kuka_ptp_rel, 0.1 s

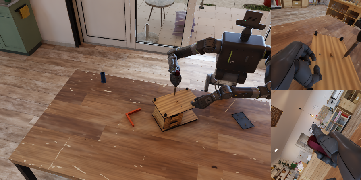R joints -23 53 30 123 129 -1 29, 442 -378 1135, 60 75 28, 76 -65 8, 0, tips 65 97 78, 21 35 82, 6 29 69, -11 28 65, -27 39 73. L joints 77 -3 -82 72 74 -36 59, 462 -285 969, -36 -65 -67, -87 49 0, 6, tips 17 -32 106, 18 -62 108, 6 -44 74, -10 -41 65, -21 -39 59. Torso joints 283. Base. Camera 1574 -375 2065, -70 -20 -69, -27 96 -1

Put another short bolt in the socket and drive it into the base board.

R: PTP_REL {A1 -0.05, A2 -0.03, A3 0.08, A4 0.00, A5 -0.01, A6 -0.06, A7 0.02}
L: GRIP(5.3)
